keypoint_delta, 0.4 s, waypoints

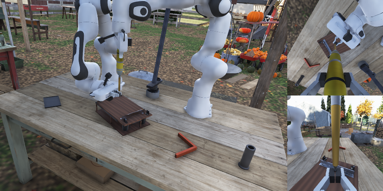R -104 472 981, 89 0 -45, -45 0 -89, 2. L -98 249 978, 0 100 -1, -25 1 97, 33. Camera 648, 3 43 90, 100 -8 0

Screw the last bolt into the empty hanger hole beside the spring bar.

R501492499501499504497499496 L500499500508500468492500532
